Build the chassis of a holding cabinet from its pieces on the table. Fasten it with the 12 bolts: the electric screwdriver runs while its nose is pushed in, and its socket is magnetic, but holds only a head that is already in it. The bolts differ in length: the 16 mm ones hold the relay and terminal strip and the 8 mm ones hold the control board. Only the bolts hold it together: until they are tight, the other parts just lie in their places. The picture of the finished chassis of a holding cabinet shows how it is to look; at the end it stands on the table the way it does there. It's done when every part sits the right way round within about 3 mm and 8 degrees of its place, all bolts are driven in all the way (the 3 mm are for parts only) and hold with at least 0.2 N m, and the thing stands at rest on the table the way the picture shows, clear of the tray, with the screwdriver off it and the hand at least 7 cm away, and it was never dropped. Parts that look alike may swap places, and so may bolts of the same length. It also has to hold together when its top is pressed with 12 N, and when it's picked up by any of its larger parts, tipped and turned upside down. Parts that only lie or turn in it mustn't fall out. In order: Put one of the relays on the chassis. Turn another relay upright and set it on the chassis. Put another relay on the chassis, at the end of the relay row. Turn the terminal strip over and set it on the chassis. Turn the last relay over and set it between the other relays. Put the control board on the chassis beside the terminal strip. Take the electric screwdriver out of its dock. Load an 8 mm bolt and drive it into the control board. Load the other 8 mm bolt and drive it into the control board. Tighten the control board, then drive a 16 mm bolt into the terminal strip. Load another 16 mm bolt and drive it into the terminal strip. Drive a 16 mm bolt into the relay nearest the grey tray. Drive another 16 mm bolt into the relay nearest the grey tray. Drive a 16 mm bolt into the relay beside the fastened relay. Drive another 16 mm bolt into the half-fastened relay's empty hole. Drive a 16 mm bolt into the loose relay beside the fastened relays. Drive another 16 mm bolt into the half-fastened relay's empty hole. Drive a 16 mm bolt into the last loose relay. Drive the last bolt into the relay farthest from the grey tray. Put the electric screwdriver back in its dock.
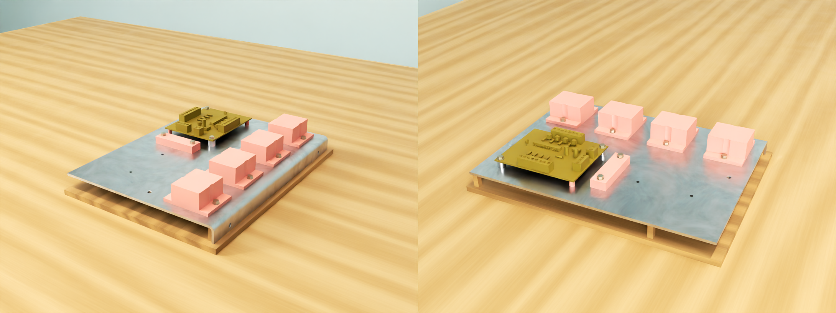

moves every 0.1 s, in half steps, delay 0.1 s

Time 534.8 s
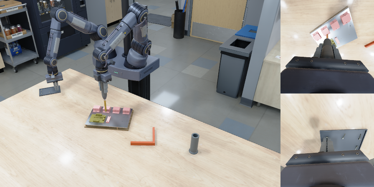C533 R345749652500600501407501463002e365621682 L441704575497600498571501430031e495601615

R510470492497494493500 L499480504
R524466485496488483500 L495474505
R538466476494478474500 L489468510
R555470468490470463500 L479464520
R571472459487464452500e449538533 L468462532
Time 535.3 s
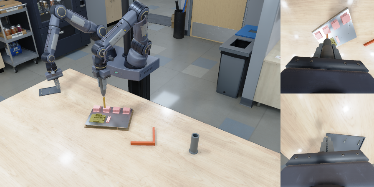C533 R352741648516599498414513451002e363618689 L440697576497600498571501430031e496600617

R578478457482460446500 L457462543500502500500
R583482452478458444500 L448464554
R588482449470458442500 L442464563500502500500
R589480445465460438500 L435464569
R585476446463466440500e461610489 L432466570500504500500
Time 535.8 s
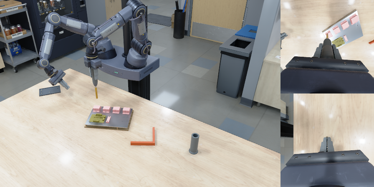C533 R374735635564577495453534418002e350633693 L426688590498600498570501429031e492597622

R584476448460472441500 L432466570
R579476451457476445500 L434466571
R576474454457480447500 L437466569502502500500
R563478459463486455500 L445472559
R554482463470490462500 L454478549500502500500
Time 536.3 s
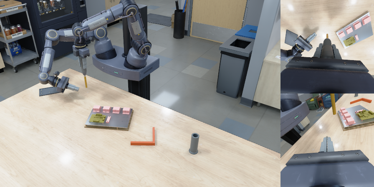C533 R394728621595531494490514401002e344662688 L407679609498600499568501427031e482596626

R538484476478492472500 L470484532500502502500
R526490487485496484500 L485488521
R514494495494500492500 L496492509
R506498499
hold
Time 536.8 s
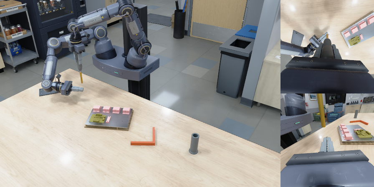C533 R402726616599512496496500400002e346675684 L401677615497600499568501426031e477597628

hold
L501496502
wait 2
L502498500
hold
L502502500
L502510499
L503520495
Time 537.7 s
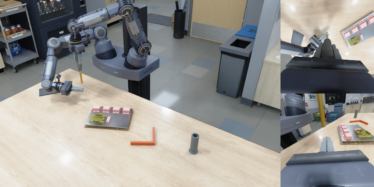C533 R401726616599512496495500400002e346675684 L401677615497600499568501426031e477597628

L501526494
L501526496
L502522499
L502514499e494508488
L502508499
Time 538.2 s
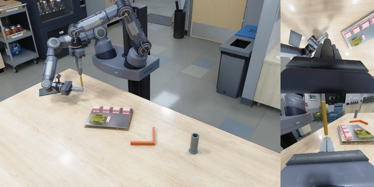C533 R401726616599512495495500400002e346675684 L401684614497600499568501426031e475598626

L502508500
L501508502
L501510502
L502510500
L502510500
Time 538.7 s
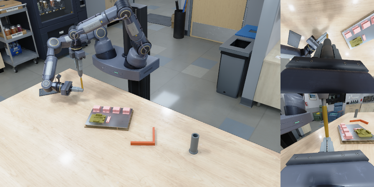C533 R401727616599513495495500400002e346675684 L400686613497600499568501426031e474599625

hold
R501492502499498496500
R502492500500498492500 L504506501
R504492501499500487500
R504492501499500485500
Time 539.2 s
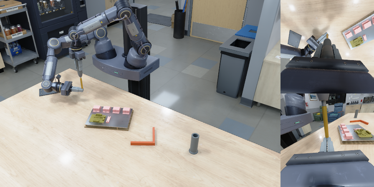C533 R401727616599511496496500400002e346676683 L400687613497600499568502427031e474599625

R501490502499500485500
R501490502498500483500
R501492504497500485500
hold
L502504500
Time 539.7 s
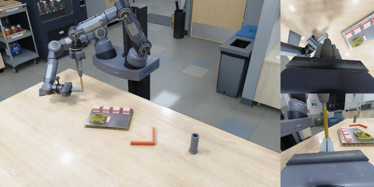C533 R401726616600502495495500400002e347681684 L400687614498600500568501426031e474599625

L504498501
R504494501500498498500 L504496501
hold
L502502500
hold
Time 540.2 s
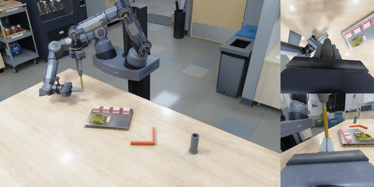C533 R402726616600500496496500400002e347682683 L401686614497600499568501426031e475599625

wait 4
R501498502500500498515
hold
hold
R502496500498500500500
R502496500
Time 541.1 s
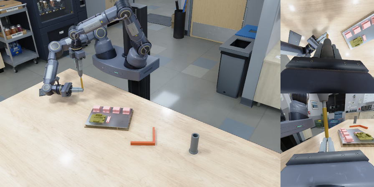C533 R401726616600500496496500400011e347682683 L400686613497600499568501426031e475599625

hold
hold
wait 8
R498496501 L501498502
R491496504502500500500 L501494502
R477502511508502508500 L503488503
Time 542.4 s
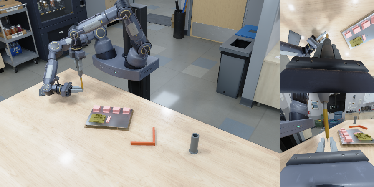C533 R401725616600500496496500400017e347682683 L400686613497600499568501426031e475599625

R464504520515504516503 L504482501
R454506530525506526500 L506478499
R445512541535508537497e478426534 L512478494
R439516551542512547500 L526484487
R436516555545514554493 L538494480
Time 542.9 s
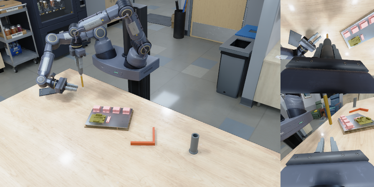C533 R389728624597525493487521403020e343669689 L402682613497600499568501426031e477598626

R433512558547520556500 L550502469
R432508562546526558500 L563508459
R436508565543530555500 L572516453
R438510564537532554500e534404522 L575522450
R435510561532536555500 L575522450
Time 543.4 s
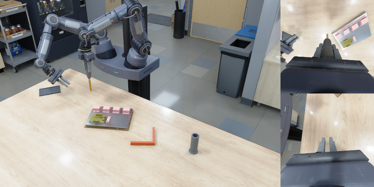C533 R370731640569572494449542425013e346637698 L418685602497600499568501426031e487596625

R428506561530540556503 L577520450
R426502561526544557500 L572520453
R428504561522544556500 L566524456
R436512555517540549500 L553524465
R446520545511534542495 L543520475
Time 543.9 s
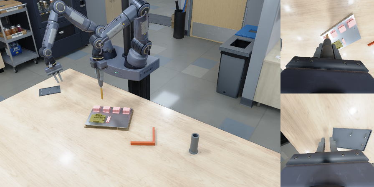C533 R351733656521598497409518463016e359615701 L437692589497600499568501426031e498596624

R462526532507524530500 L528514484
R477526521506514520500 L516508491498500500500
R489524512504508511500 L506504499
R499518506
R503508503
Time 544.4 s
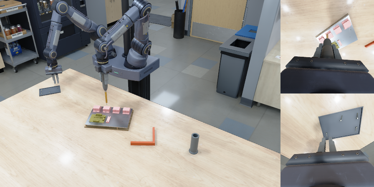C533 R343740663500600500402500480011e366612693 L442696586497600498568501426031e500596623

R504502501
hold
L502496500
hold
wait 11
R502500500500500498500 L501500502
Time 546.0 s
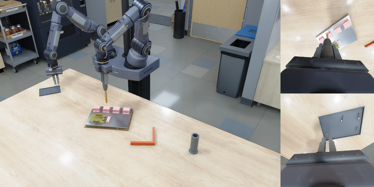C533 R344741663500600500402500479011e365613692 L442696586497600498568501426031e500596623

R502504499499504494500 L504504501
R503510495501506488500e475520509 L504510499
R502518492503508486500 L504518499
R501524494504508484500 L504522499
R501526496500506490500 L502518500
